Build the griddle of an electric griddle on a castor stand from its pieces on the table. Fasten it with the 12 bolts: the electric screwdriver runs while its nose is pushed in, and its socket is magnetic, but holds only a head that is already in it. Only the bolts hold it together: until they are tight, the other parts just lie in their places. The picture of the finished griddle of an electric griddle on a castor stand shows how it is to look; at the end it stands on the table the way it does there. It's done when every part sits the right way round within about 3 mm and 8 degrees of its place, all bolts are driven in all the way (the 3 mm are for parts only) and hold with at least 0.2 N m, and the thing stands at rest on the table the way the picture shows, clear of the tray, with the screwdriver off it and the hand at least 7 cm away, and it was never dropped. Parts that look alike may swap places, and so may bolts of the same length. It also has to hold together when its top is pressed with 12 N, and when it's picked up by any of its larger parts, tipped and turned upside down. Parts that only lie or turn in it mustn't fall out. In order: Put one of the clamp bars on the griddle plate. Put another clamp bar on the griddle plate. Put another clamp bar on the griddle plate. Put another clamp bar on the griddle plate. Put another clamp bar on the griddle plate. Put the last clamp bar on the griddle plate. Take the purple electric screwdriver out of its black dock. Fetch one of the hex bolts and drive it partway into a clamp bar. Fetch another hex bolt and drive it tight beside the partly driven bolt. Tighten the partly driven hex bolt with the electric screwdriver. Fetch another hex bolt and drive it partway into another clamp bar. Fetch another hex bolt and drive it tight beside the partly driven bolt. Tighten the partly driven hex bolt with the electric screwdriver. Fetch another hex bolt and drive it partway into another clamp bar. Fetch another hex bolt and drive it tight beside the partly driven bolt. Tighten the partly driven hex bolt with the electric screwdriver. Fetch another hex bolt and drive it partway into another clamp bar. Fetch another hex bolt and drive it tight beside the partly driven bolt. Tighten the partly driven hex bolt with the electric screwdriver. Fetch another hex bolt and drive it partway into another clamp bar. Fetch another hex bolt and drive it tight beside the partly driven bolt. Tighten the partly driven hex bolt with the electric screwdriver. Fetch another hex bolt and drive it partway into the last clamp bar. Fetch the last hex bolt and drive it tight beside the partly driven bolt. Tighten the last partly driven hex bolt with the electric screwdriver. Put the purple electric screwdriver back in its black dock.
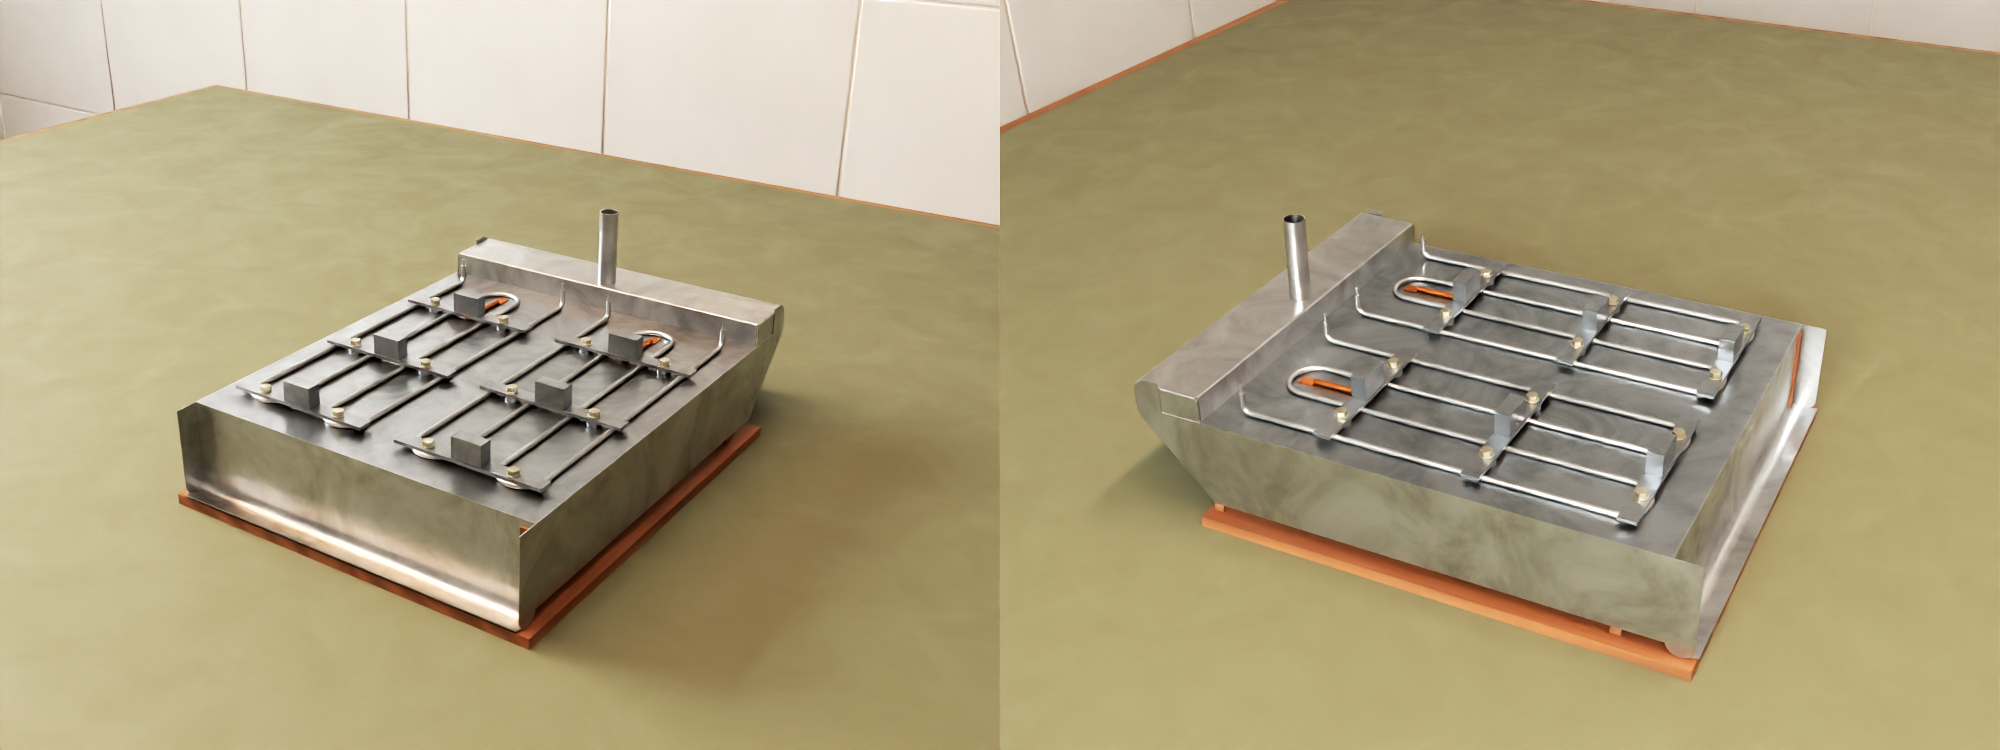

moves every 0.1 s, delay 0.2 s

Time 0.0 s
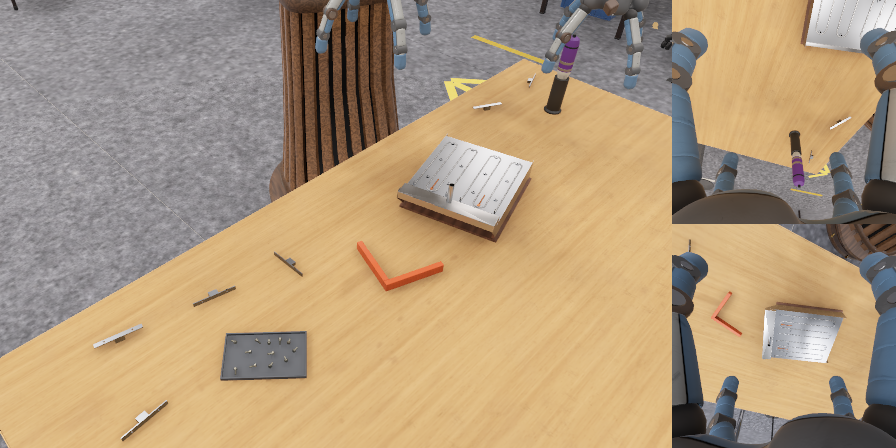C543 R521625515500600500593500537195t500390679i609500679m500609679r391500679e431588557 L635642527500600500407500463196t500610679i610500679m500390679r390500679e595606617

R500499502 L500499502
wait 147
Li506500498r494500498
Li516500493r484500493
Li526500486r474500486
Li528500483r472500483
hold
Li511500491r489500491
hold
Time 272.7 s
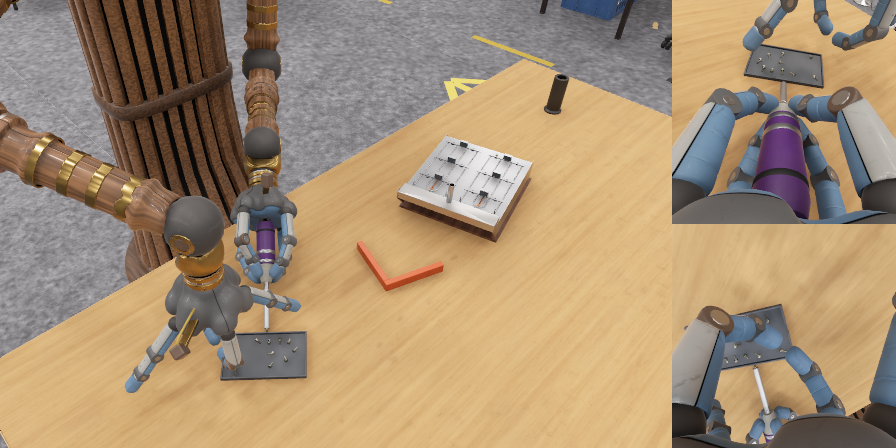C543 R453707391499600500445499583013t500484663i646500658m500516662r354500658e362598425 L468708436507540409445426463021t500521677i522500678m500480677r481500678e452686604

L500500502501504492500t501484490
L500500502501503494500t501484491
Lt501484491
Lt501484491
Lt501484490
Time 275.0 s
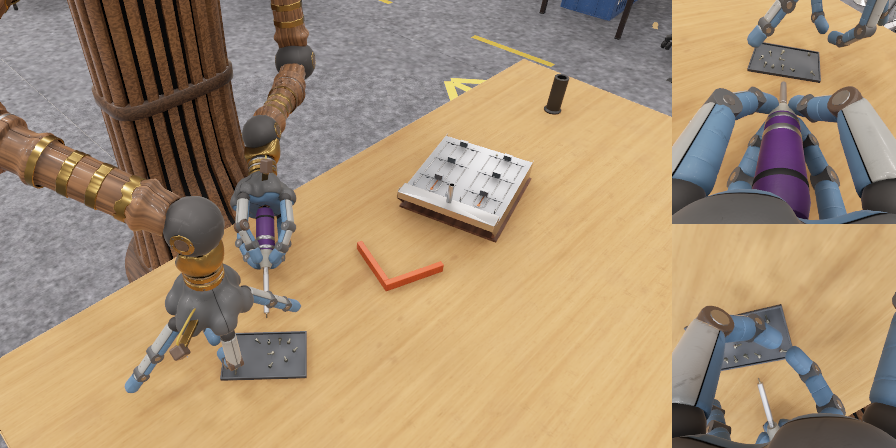C543 R453707391499600500445499583013t500484663i646500658m500516662r354500658e362598425 L467705443507540409442427463022t500521677i522500678m500480677r481500678e475686610

Lt501484491
Lt501484490
Lt501484490
Lt501484490
Lt501484490
Lt501484490
Lt501484491
Lt501484491
Lt501484490
Lt501484490
Lt501484490
Lt501484490
Lt501484491
Lt501484491
Lt501484491i470501480
Lt501484490
Lt501484490
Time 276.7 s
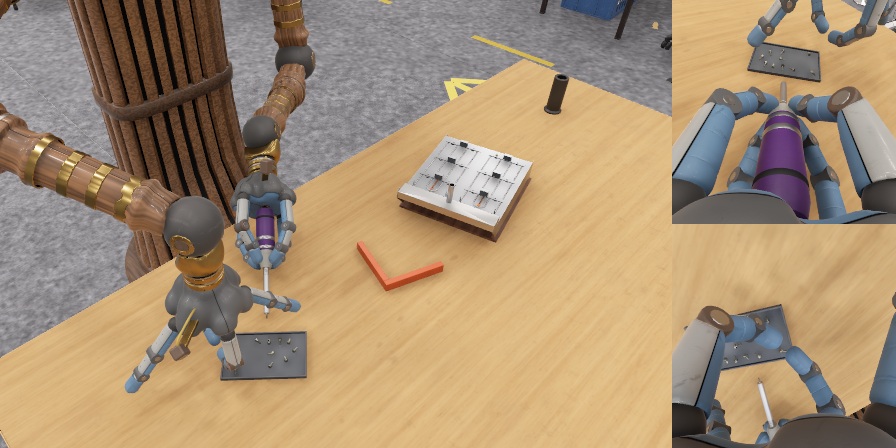C543 R453707391499600500445499583013t500484663i646500658m500516662r354500658e362598425 L467705442507540409442427463022t500521677i522500678m500480677r481500678e475686610

Lt501484490m500526483
Lt501484490
Lt501484491
Lt501484491i470500480
Lt501484491
Lt501484490
Lt501484490
Lt501484490
Lt501484491
Lt501484491r530499480
Lt501484491
Lt501484490
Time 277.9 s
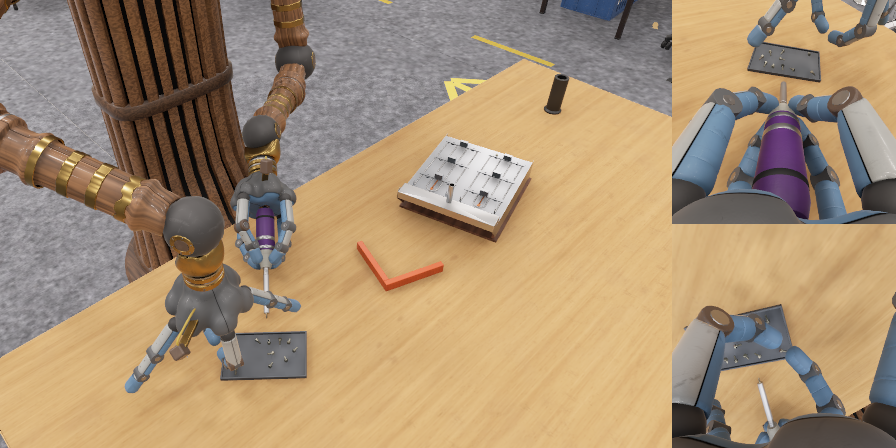C543 R453707391499600500445499583013t500484663i646500658m500516662r354500658e362598425 L467705442507540409442427463022t500521677i522500678m500480677r481500678e475686610

Lt501484490
Lt501484490
Lt501484491
Lt501484491
Lt501484491
Lt501484491
Lt501484490
Lt501484490
Lt501484490
Lt501484491
Lt501484491
Lt501484491
Lt501484491
Lt501484491
Lt501484490
Lt501484490
Lt501484490
Lt501484491
Lt501484491
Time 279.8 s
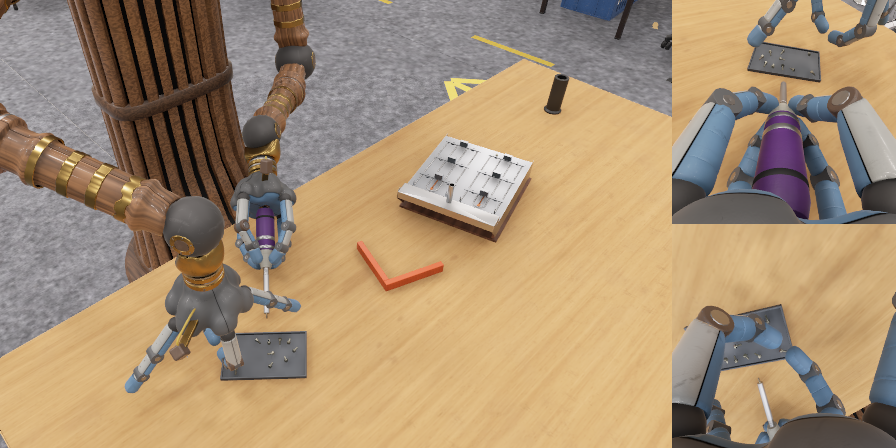C543 R453707391499600500445499583013t500484663i646500658m500516662r354500658e362598425 L467705442507540409442427463021t500521677i522500678m500480677r481500678e475686610

Lt501484491
Lt501484491
Lt501484491
Lt501484490
Lt501484490
Lt501484491
Lt501484491
Lt501484491
Lt501484491
Lt501484490
Lt501484490
Lt501484491
Lt501484491
Lt501484491
R500499502500501500500 L501497503t501484491
R502499503500505500500 L506493505501500500500t501484490
R504500504500511500500 L513487509503500500500t501484490e504499501
R508501507499519500500 L520480513505501499500t501484490e501500502
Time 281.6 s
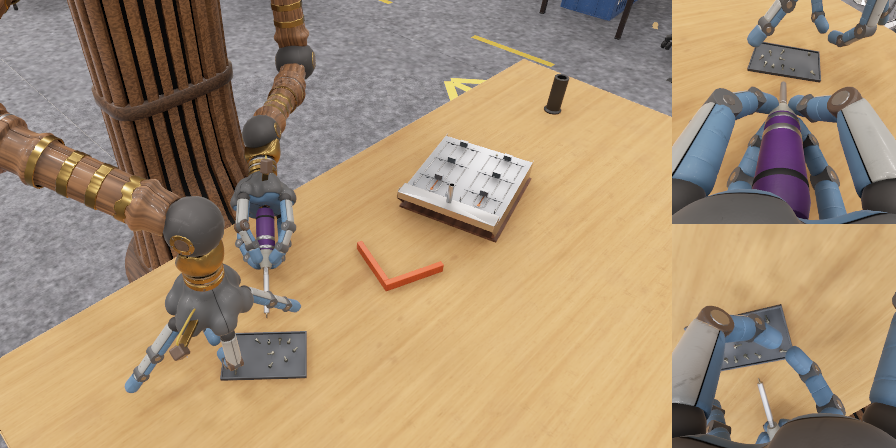C543 R453707391499600500445499584013t500484663i646500658m500516662r354500658e362598425 L468705443507540409442427463021t500521677i522500678m500480677r481500678e475686610

R511503510499525500500 L526475517507501498500t501484491
R513504511500529500500e512508501 L530471521507501499500t501484491e507499501
R514504510500530500500 L531470522508502499500t501484491
R514503510500531500500 L533471521508502498500t501484491
R513504511500531500500e512509502 L533472521508501498500t501484490e506498492
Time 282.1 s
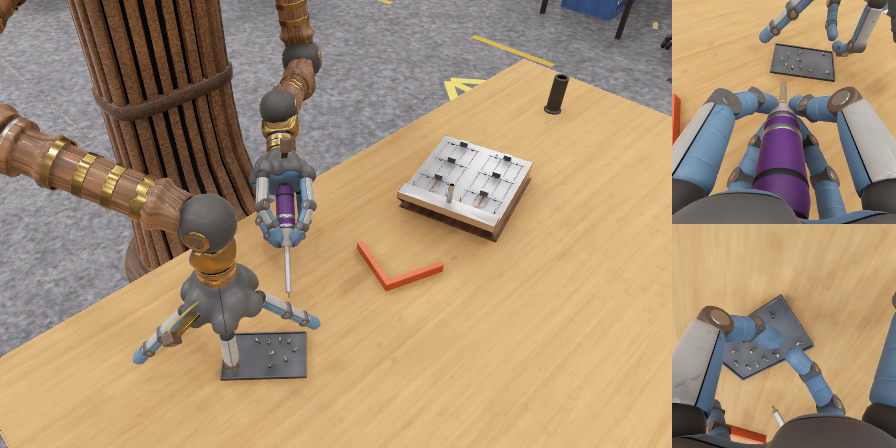C543 R457708395499600500481500598013t500484663i646500658m500516662r354500658e365601425 L479695450507549413440432457021t500521677i522500678m500480677r481500678e480686612

R513504512499530500500 L536471522509501499500t501484490
R513503511499530500500 L538471523509502499500t501484490e542490492
R513504511500529500500 L538473522509502498500t501484491
R511504510500525500500 L539475521509502498500t501484491e559480495
R507502507500516500500 L538477521509502499500t501484491e556477496
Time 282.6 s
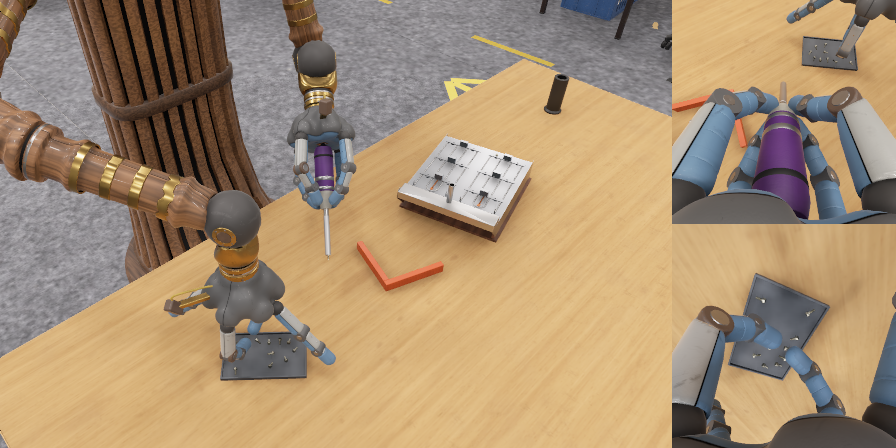C543 R465711400499600500539500592013t500484663i646500658m500516662r354500658e370605426 L498680461506562421437441450021t500521677i522500678m500480677r481500678e489683609

R503500504500509500500 L538478522509502499500t501484491
L537479522509502499500t501484490e548476497
L538481522510502499500t501484490
R500498501 L540482522510502499500t501484490e543473500
L540484522509503499500t501484491
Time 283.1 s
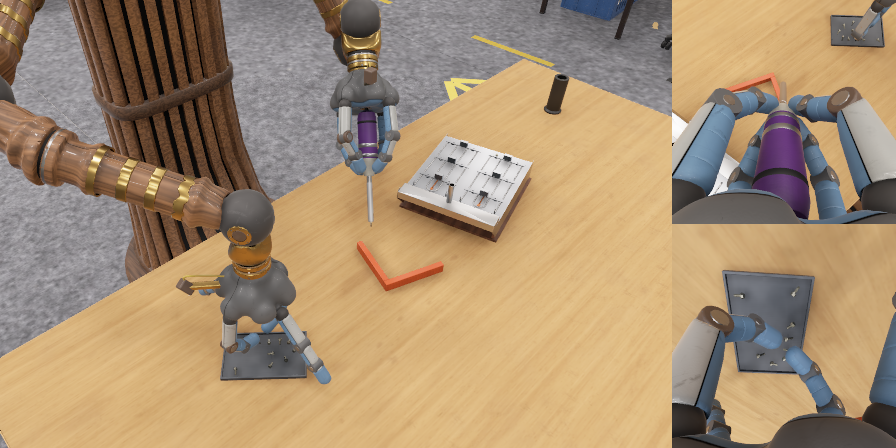C543 R469713402499600500564500577013t500484663i646500658m500516662r354500658e373609427 L519669472505573432433452443021t500521677i522500678m500480677r481500678e516673608

L539486523509503499500t501484491e535474503
L538488523509502499500t501484491e538470507
L540489524510502499500t501484491r530500480e537467508
L542490526511503499500t501484490
L544492526511503499500t501484490e527472506
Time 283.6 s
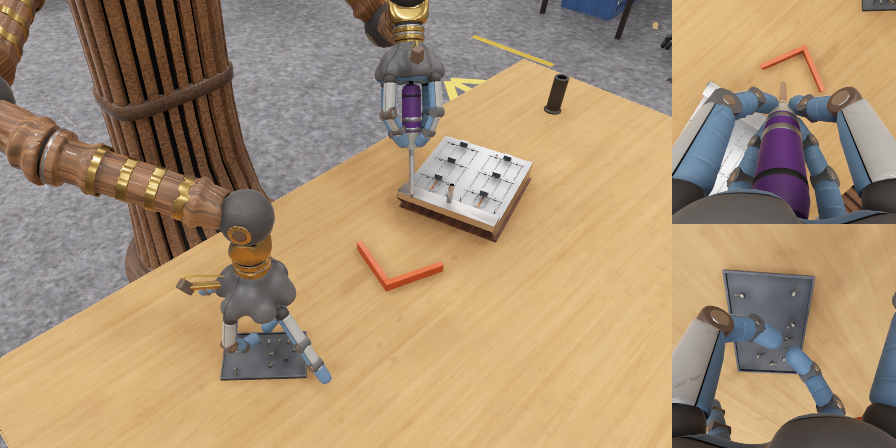C543 R469713402499600500563500578013t500484663i646500658m500516662r354500658e373609427 L540662484504584445429464440021t500521677i522500678m500480677r481500678e535659610

L544494525510503499500t501484490
L544497525511503500500t501484491e523473505
L544499525511503500500t501484491
L544500525510503499500t501484491e519475504
L542502524510503499500t501484490e519472505
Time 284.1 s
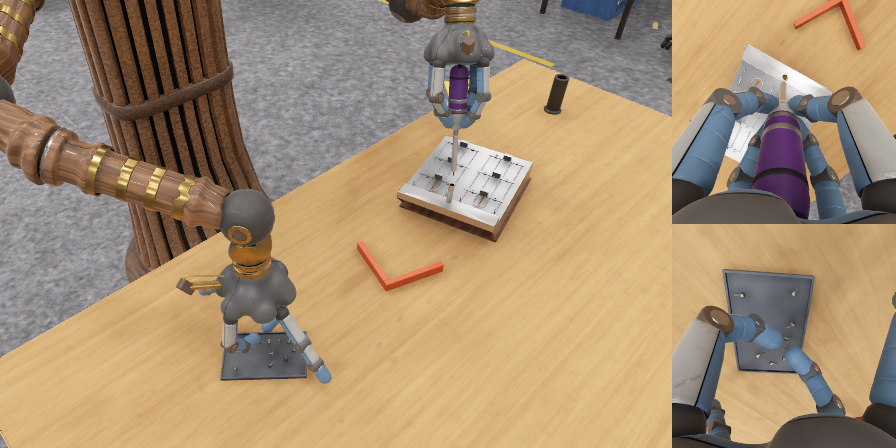C543 R469712402499600500563500578013t500484663i646500658m500516662r354500658e373608427 L564660497502593462425477438021t500521677i522500678m500480677r481500678e549645615

L543505524511503500500t501484490e520470505
L542507524510503500500t501484490
L539508522509503500500t501484490e512479500
L535509521508503499500t501484491
L533511520508503499500t501484491m501526483
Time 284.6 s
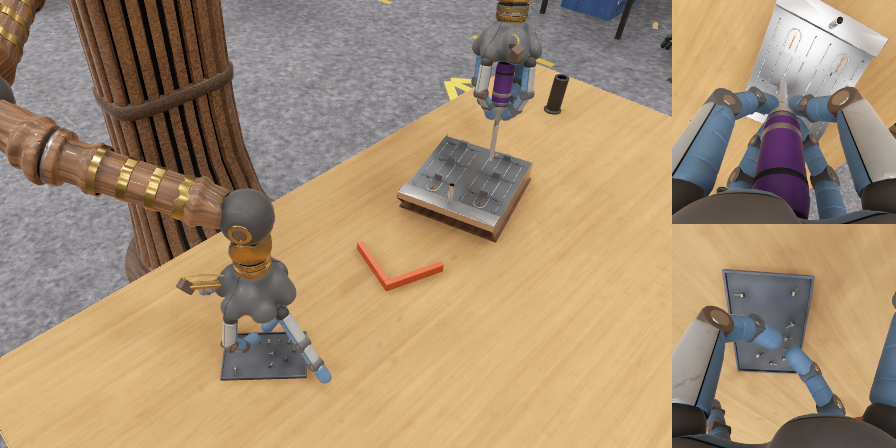C543 R469713402499600500563500578013t500484663i646500658m500516662r354500658e373609427 L589663511500598481421489440021t500521677i522500678m500480677r481500678e559631618

L530512518508502500500t501484490e507486494
L523511514506501500500t501484490
L515510509504501499500t501484490
L506507504t501484490
L501503501t501484490
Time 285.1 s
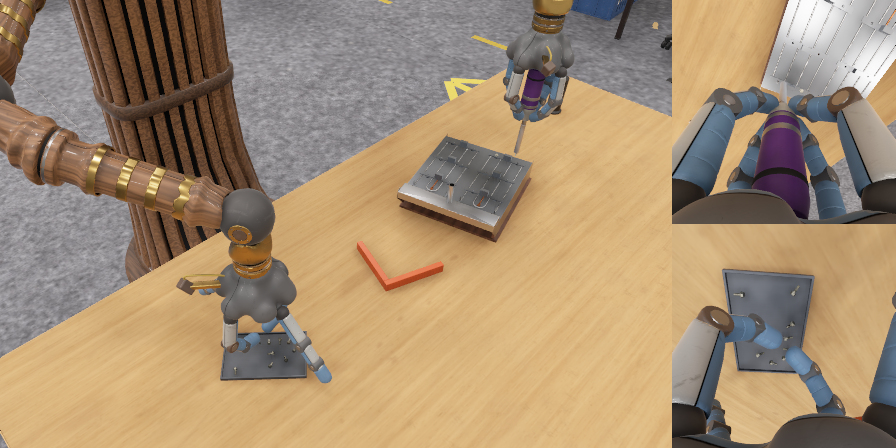C543 R469712402499600500563500578013t500484663i646500658m500516662r354500658e373609427 L606671521499600495418496442021t500521677i522500678m500480677r481500678e563623617

Lt501484491m500526483
Lt501484491
Lt501484490
Lt501484490
Lt501484490
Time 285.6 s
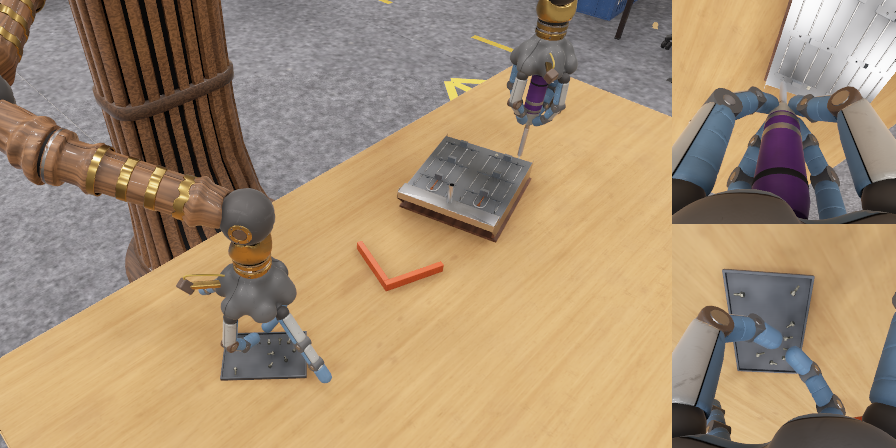C543 R469712402499600500563500578013t500484663i646500658m500516662r354500658e372609427 L608673522500600497418498443021t500521677i522500678m500480677r481500678e563624616

Lt501484490
Lt501484491
Lt501484491
Lt501484490
Lt501484490
Lt501484490
L499498500t501484490
L498500499t501484491
L497502499t501484491
L497503499t501484491
L498502499t501484490
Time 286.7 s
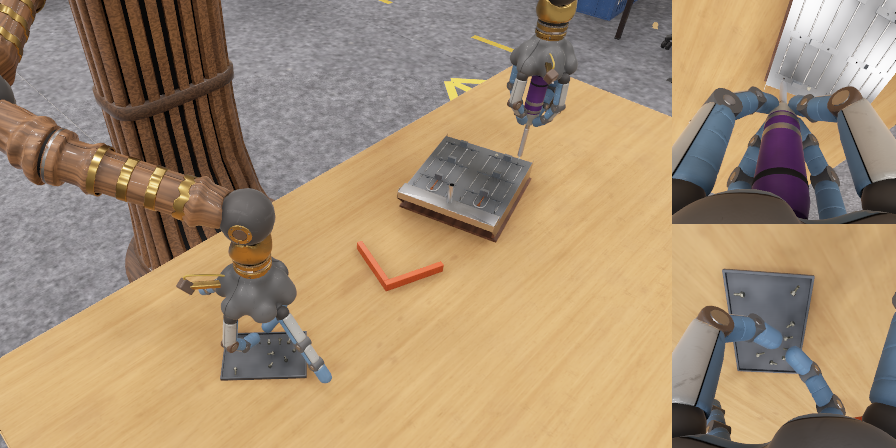C543 R469712402499600500563500578013t500484663i646500658m500516662r354500658e373609427 L608674521500600497418498443021t500521677i522500678m500480677r481500678e563624616

L499501499t501484490
L499500500t501484490
Lt501484490
L499499501t501484491
Lt501484491
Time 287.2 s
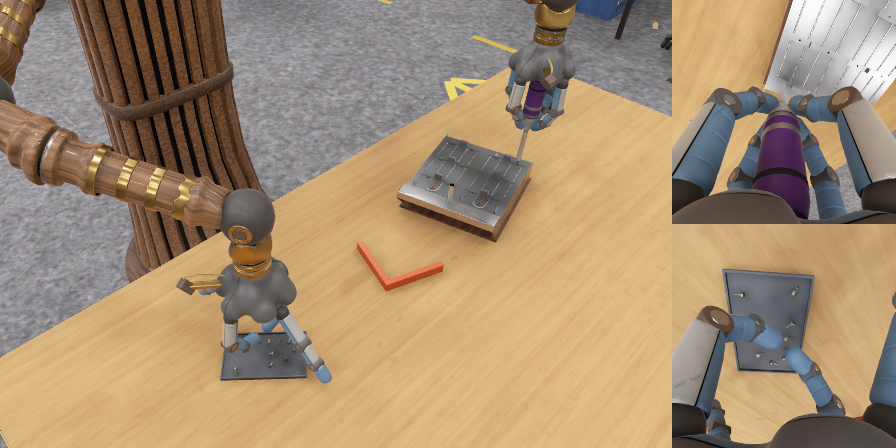C543 R469712402499600500563500578013t500484663i646500658m500516662r354500658e373609427 L608676521500600497418498443021t500521677i522500678m500480677r481500678e562625615

L499499502t501484491
L499498501t501484490
L499498500t501484490
Lt501484490
L500498500t501484490
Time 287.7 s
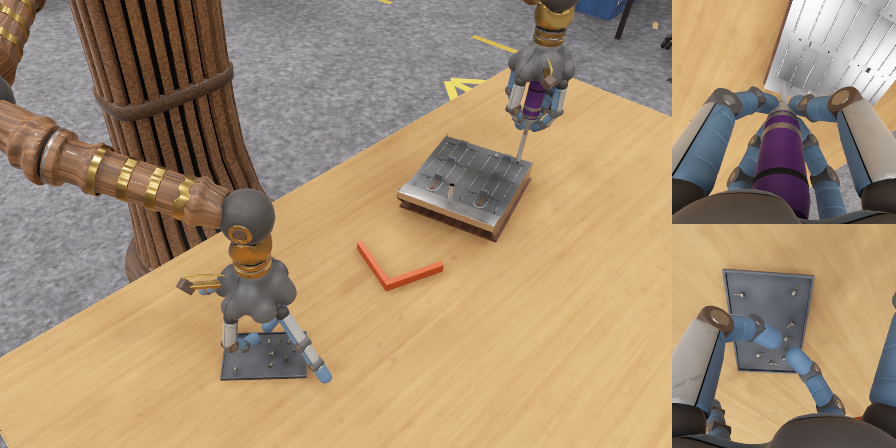C543 R469712402499600500563500578013t500484663i646500658m500516662r354500658e373609427 L608676521500600497418498443021t500521677i522500678m500480677r481500678e562625616

Lt501484491
Lt501484491
L498498502t501484490
Lt501484490
L498498501t501484490
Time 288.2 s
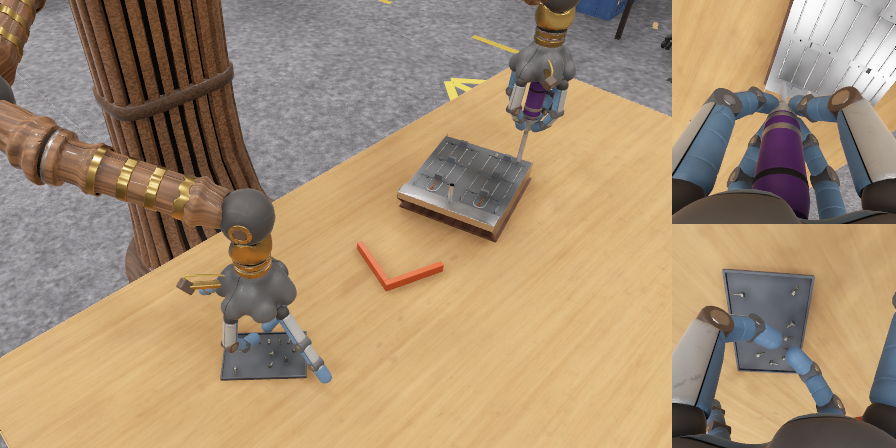C543 R469712402499600500563500578013t500484663i646500658m500516662r354500658e373609427 L608676520500600497418498443021t500521677i522500678m500480677r481500678e562625615

Lt501484490
Lt501484491
Lt501484491
Lt501484491
Lt501484490
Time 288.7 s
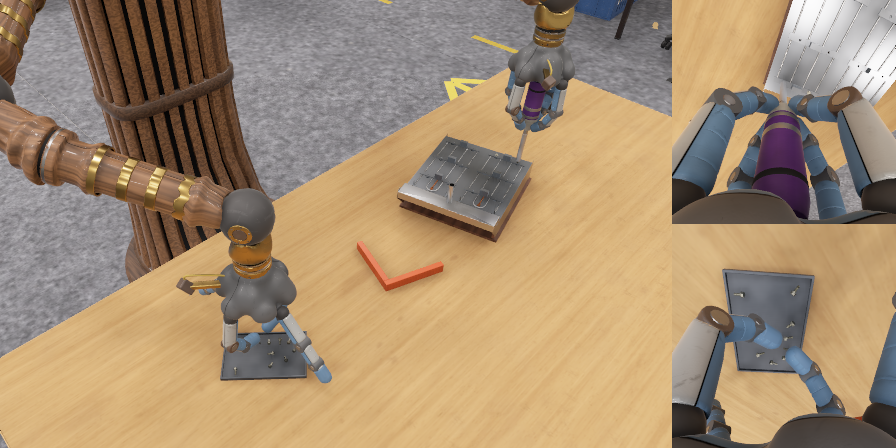C543 R469712402499600500563500578013t500484663i646500658m500516662r354500658e373609427 L608676521500600497418498443021t500521677i522500678m500480677r481500678e562625616

Lt501484490
Lt501484490
Lt501484491
L499499501t501484491
Lt501484491i470499480
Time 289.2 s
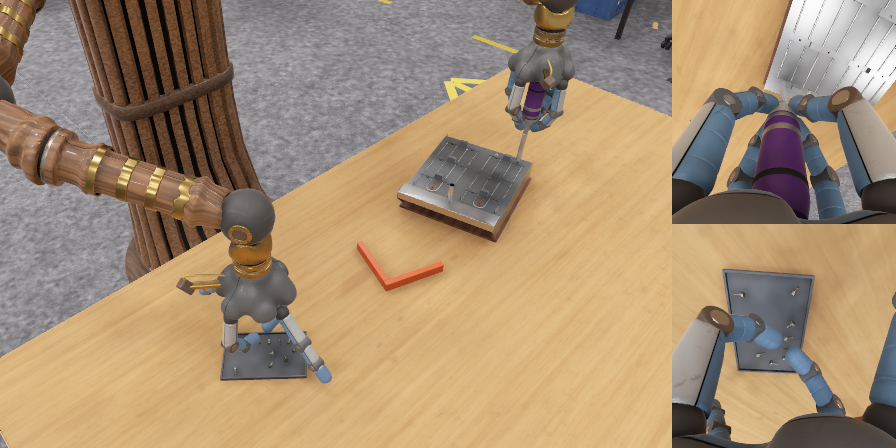C543 R469712402499600500563500578013t500484663i646500658m500516662r354500658e373609427 L608676521500600497418498443021t500521677i522500678m500480677r481500678e562625616

L500499502t501484490
L500499502t501484490e501496498
Lt501484491
Lt501484491
L498499501t501484491
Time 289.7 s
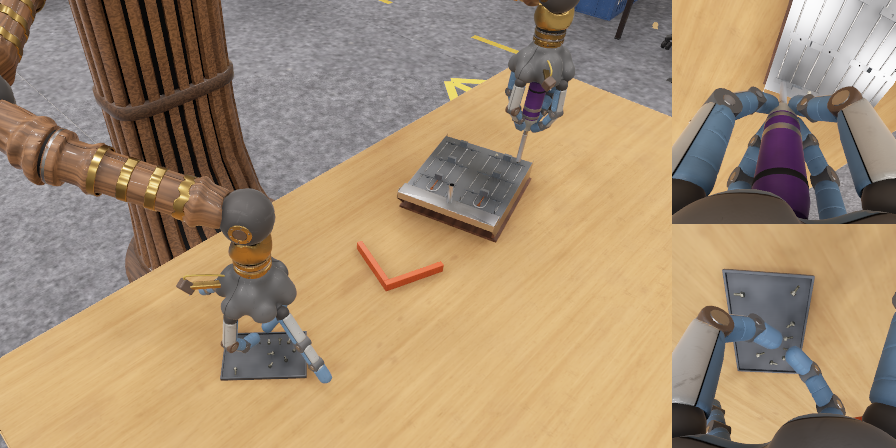C543 R469712402499600500563500578013t500484663i646500658m500516662r354500658e373608427 L608677521500600496418498443021t500521677i522500678m500480677r481500678e562625616

L498499500t501484491
L498499499t501484491
L499499499t501484491i470500480
L501499501t501484490
L501498503t501484490r530499480
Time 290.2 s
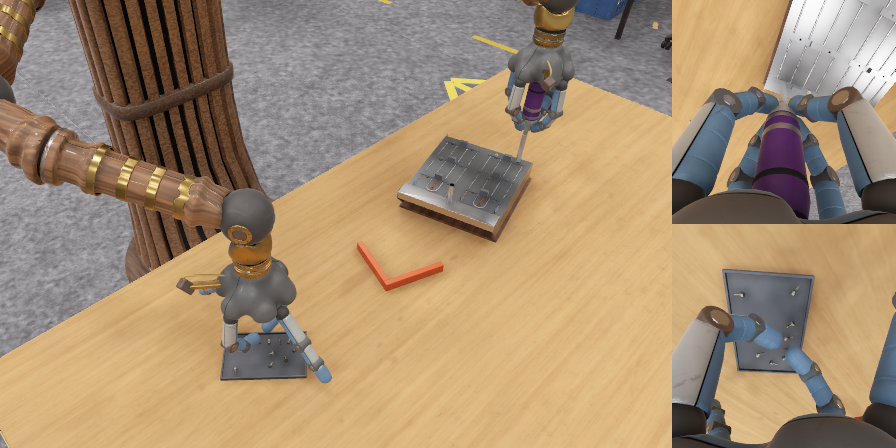C543 R469712402499600500563500578013t500484663i646500658m500516662r354500658e373608427 L608677521500600497418498443021t500521677i522500678m500480677r481500678e562625616

L500499504499500500500t501484491
L498499503t501484491m500526484
L497499501t501484491
L498499499t501484490
L499499498t501484490
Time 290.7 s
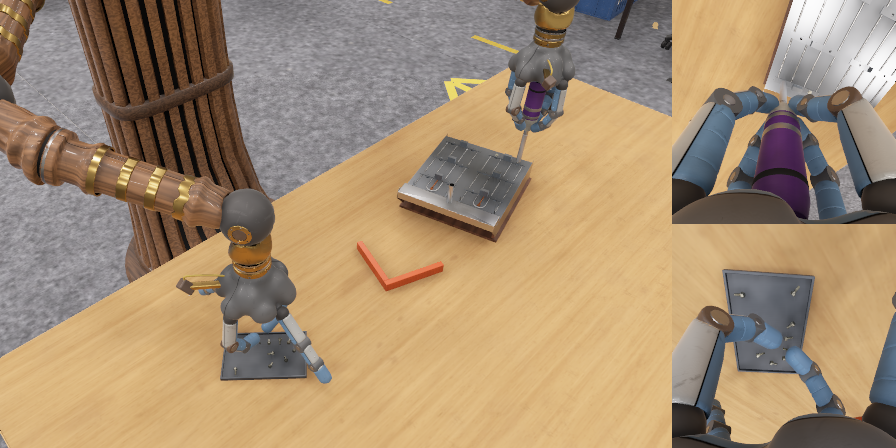C543 R469712402499600500563500578013t500484663i646500658m500516662r354500658e373608427 L608677521500600495418497443021t500521677i522500678m500480677r482500678e562625617

L500499499t501484490
L501499500t501484491
L500500501t501484491
L499501502t501484491
L498502502t501484490
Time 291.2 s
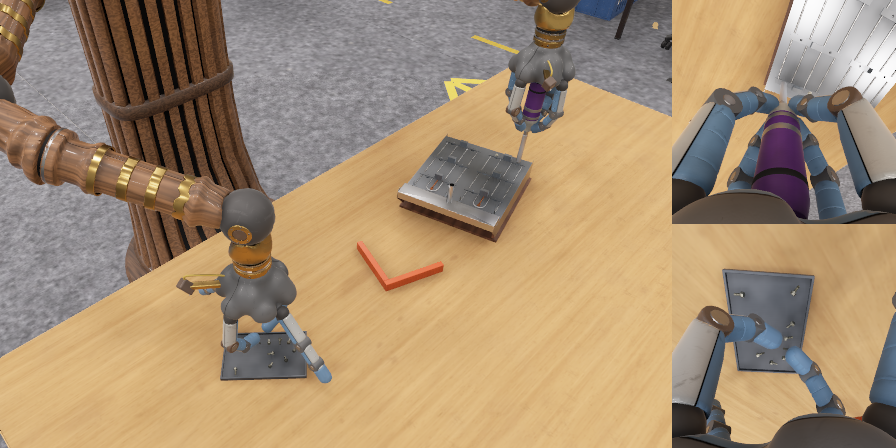C543 R469712402499600500563500578013t500484663i646500658m500516662r354500658e373608427 L608677521500600496418498443021t500521677i522500678m500480677r481500678e562625616

L498504501t501484490
L499504500t501484490
Lt501484491
Lt501484491
Lt501484491
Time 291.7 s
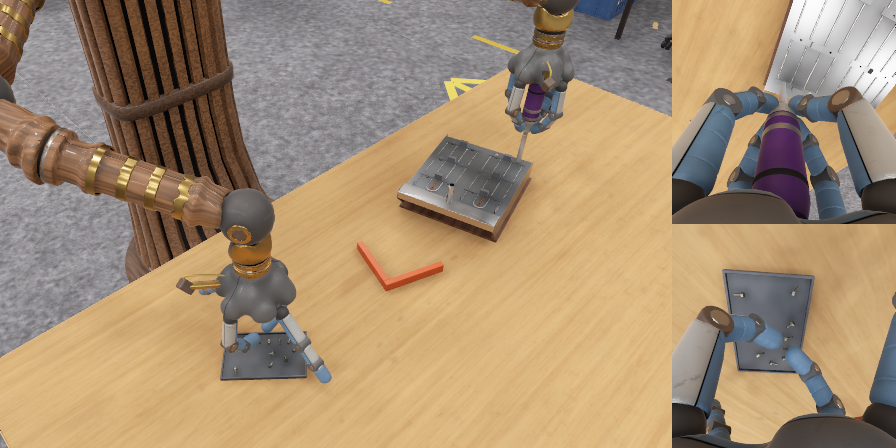C543 R469712402499600500563500578013t500484663i646500658m500516662r354500658e373608427 L608678521500600496418498443021t500521677i522500678m500480677r482500678e561626616

Lt501484491
L499503501t501484490
Lt501484490
Lt501484491
Lt501484491
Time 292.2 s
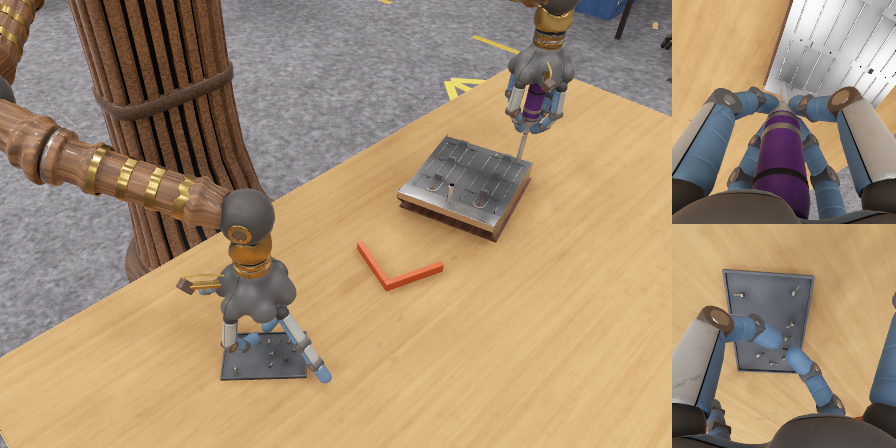C543 R469712402499600500563500578013t500484663i646500658m500516662r354500658e373608427 L608678521500600496418498443021t500521677i522500678m500480677r482500678e562626616

Lt501484491
Lt501484491
L499503501t501484491
Lt501484490
Lt501484490
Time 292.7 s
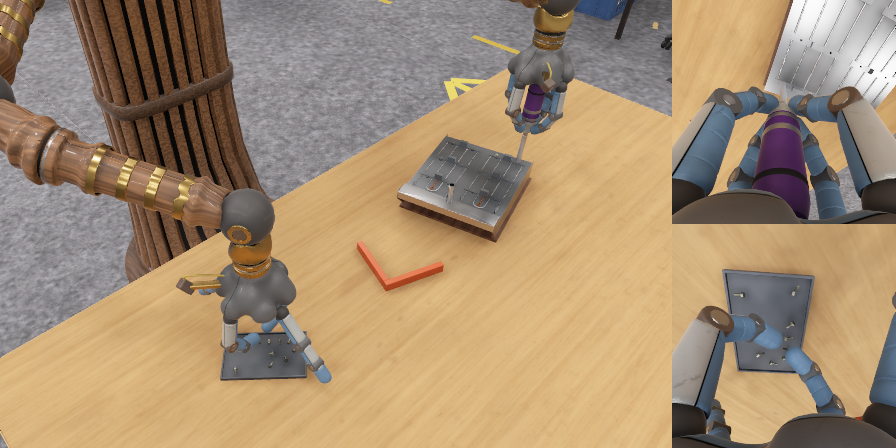C543 R469712402499600500563500578013t500484663i646500658m500516662r354500658e373608427 L608678521500600496418498443021t500521677i522500678m500480677r482500678e561626616

Lt501484491
Lt501484491
L499503501t501484491
Lt501484491
Lt501484491
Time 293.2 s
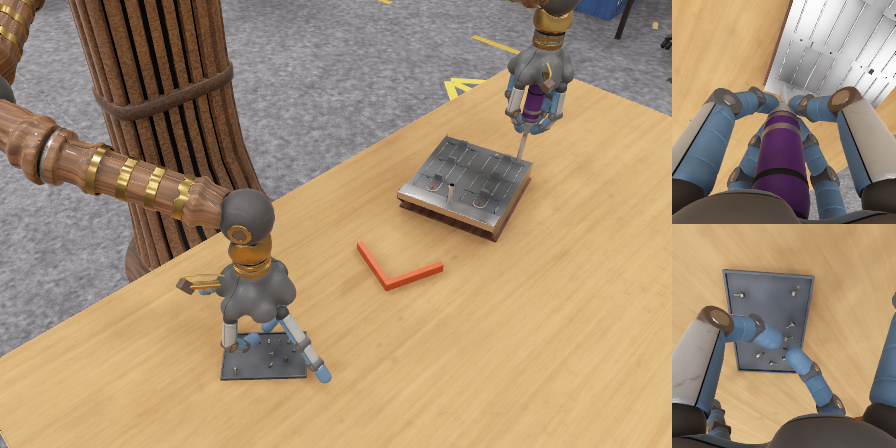C543 R469712402499600500563500578013t500484663i646500658m500516662r354500658e373608427 L608678521500600496418498443021t500521677i522500678m500480677r482500678e561626616

Lt501484491
Lt501484490
Lt501484490
Lt501484491
Lt501484491
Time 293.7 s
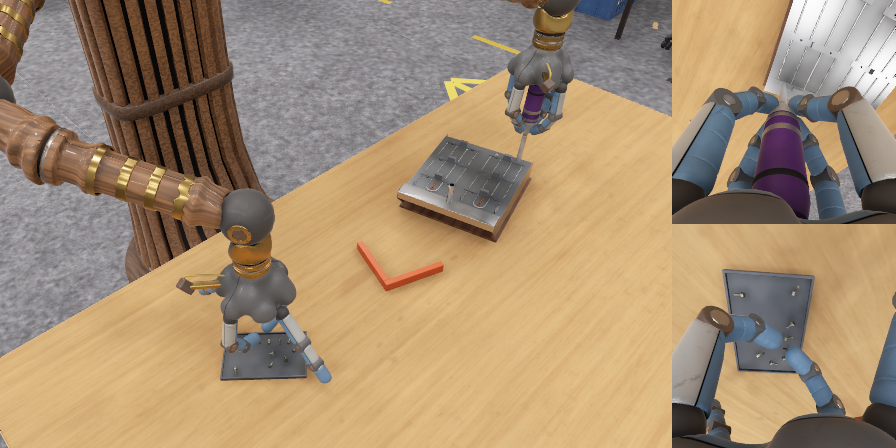C543 R469712402499600500563500578013t500484663i646500658m500516662r354500658e373608427 L608679521500600496418498443021t500521677i522500678m500480677r482500678e561626616

Lt501484491
L499503501t501484491
Lt501484491
Lt501484491m502525484
Lt501484490i470509480m509524484r528490481
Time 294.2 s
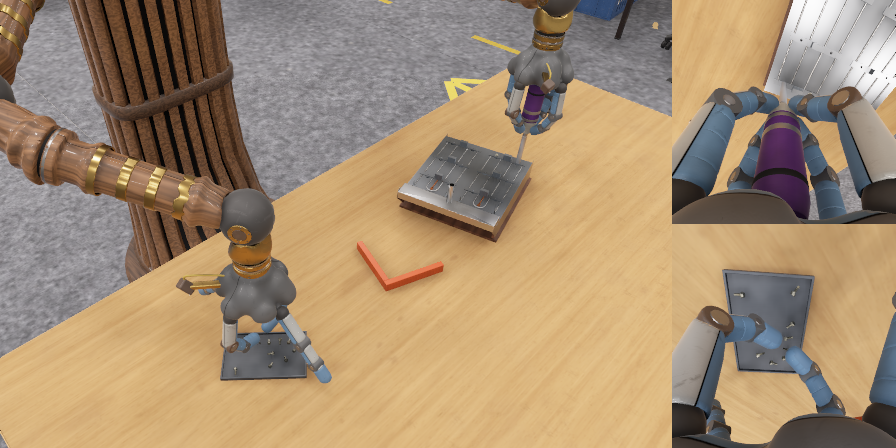C543 R469712402499600500563500578013t500484663i646500658m500516662r354500658e373608427 L608679521500600496418498443021t500521677i522499678m499480677r481501678e561626616

Lt501484490i470511480m511524484r528489481
Li470509481r528490481
Li470509480m507524484r528490481
hold
L499502500i469509480m507524484r527490481
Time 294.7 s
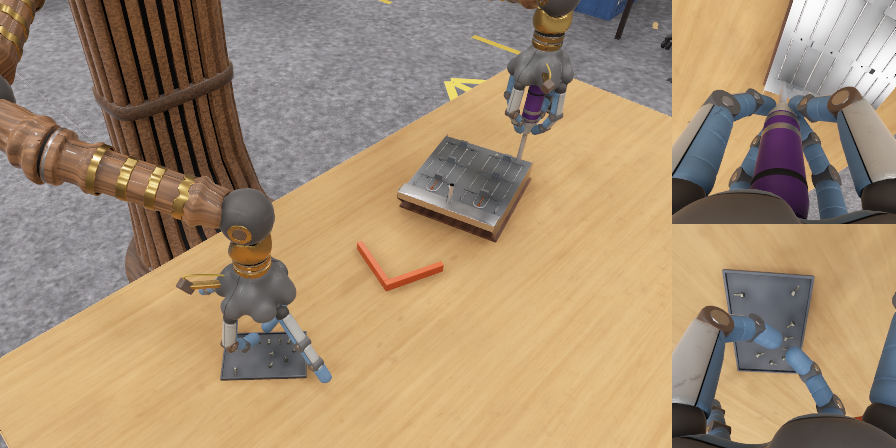C543 R469712402499600500563500578013t500484663i646500658m500516662r354500658e373608427 L608679521500600496418498443020t500521677i522496678m497481677r483504677e561626616

Lr527490482
L499501500t501484491i469509480r527490482
L499497500t501484491i469509480r527490482
L499493500i469510480r526489482
L499491500t501484490
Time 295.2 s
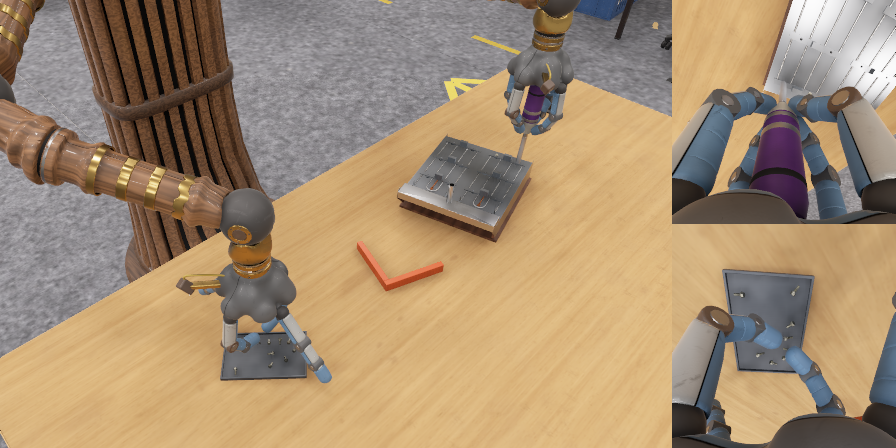C543 R469712402499600500563500578013t500484663i646500658m500516662r354500658e373608427 L608679521500600496418498443020t500521677i523498678m499481677r483503677e561626616

L499486500
L497484501t501483490e504492499
L494487504t501483490
L490491508t501484490i467508479r525490483
L486494511t501484490e501497513
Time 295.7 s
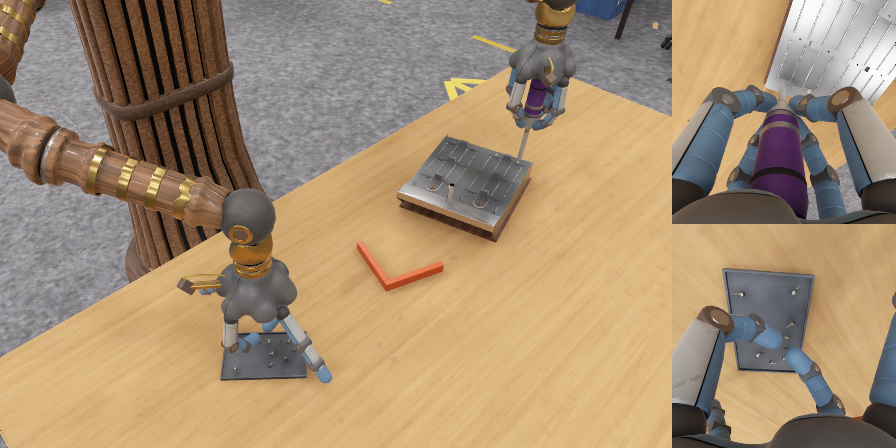C543 R469712402499600500563500578013t500484663i646500658m500516662r354500658e373608427 L608675521500600496418498443020t500521677i524500678m502481677r484501677e562624616

L482497514t501483490e503493517
L482498515t501483490i467508479
L485499511t501483490e500498511
L490499507t501483490r524490483e502493507
L495498505t501483490e504491503
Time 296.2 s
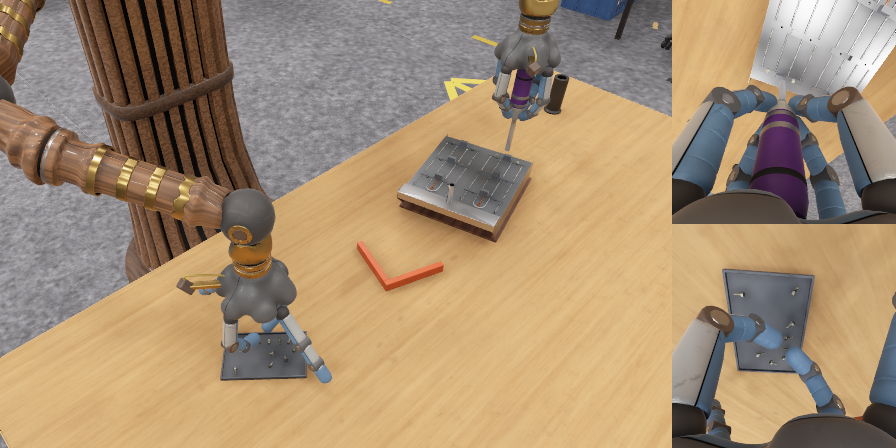C543 R469712403499600500563500578013t500484663i646500658m500516662r354500658e373609427 L600673527501600496418498443020t500521677i524500678m502481677r484501677e562624625

Lt501483490e504492501
L499499501t501483490i467508478r524490484
L499498501t501483490m502524484
Lt501483490
Lt502483490
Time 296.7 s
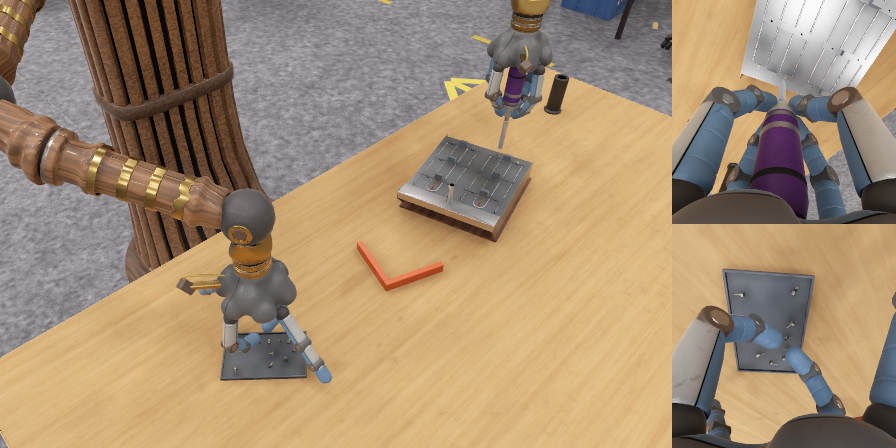C543 R469712402499600500563500578013t500484663i646500658m500516662r354500658e373609427 L598673529500600496418498443020t500521677i524500678m502481677r484501677e563621629

Lt502483490r523490484
Lt502483490i466508478
Lt502483490
Lt502483490
Lt502483490
Lt502483490m501524485r523490485
Lt502483490
Lt502483490
Lt502483490r522490485
Lt502483490
Lt502483490
Lt502483490
L498499500t502483490
L497502500t502483490m500524484
L497505500t502483490
L497506500t503483490
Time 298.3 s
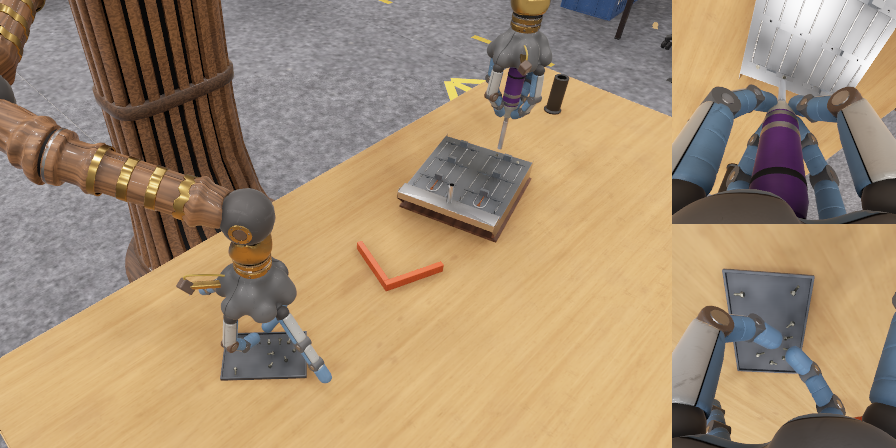C543 R469712402499600500563500578013t500484663i646500658m500516662r354500658e373609427 L597673529500600496418498443020t500521677i524500678m502481677r484500677e563621629

L497505500t503483490r521490486
L498503500t503483490
L499501501t503483490i466508477
L499500501t503483490
L499500500t503483490
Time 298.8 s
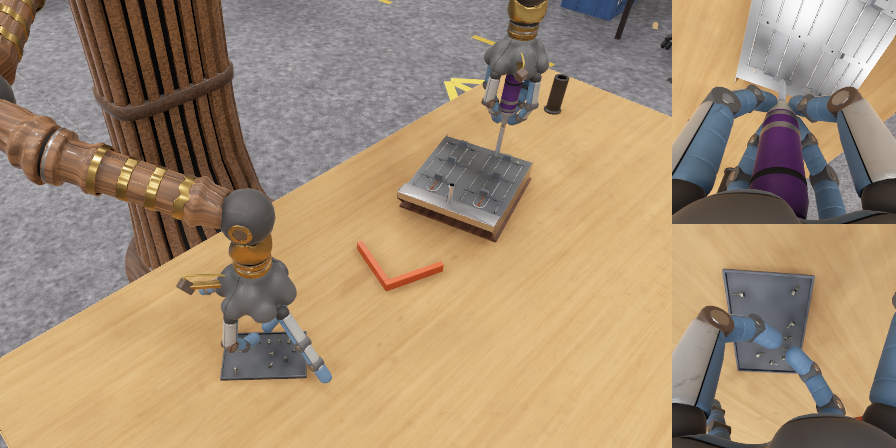C543 R469712402499600500563500578013t500484663i646500658m500516662r354500658e373609427 L597677529500600496418498443020t500521677i524500678m502481677r484500677e562623629

L500500499t503483490
Lt503483490m500524485
L500500501t503483490
L500500503t503483490
L499500504t503483490r520490487
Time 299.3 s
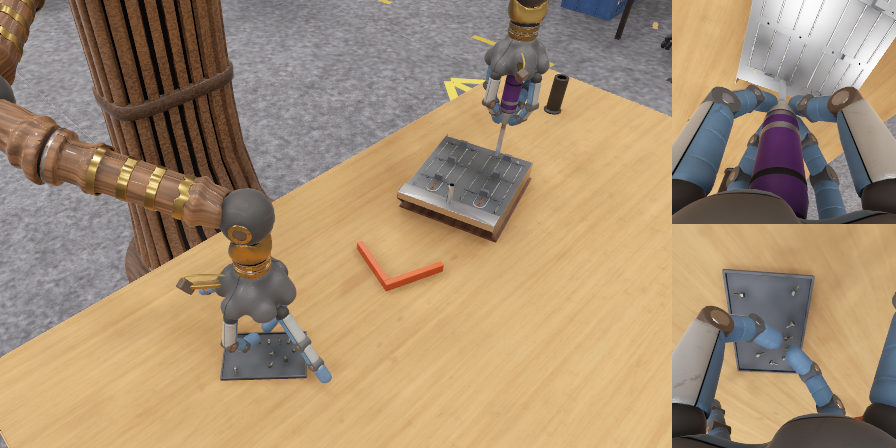C543 R469712402499600500563500578013t500484663i646500658m500516662r354500658e373609427 L597677528500600496418498443020t500521677i524500678m502481677r484500677e562623629

Lt503483490
L498500502t503483490
L497500501t503483490i465508477e502496496
L497500500t503483490
L498499499t503483490
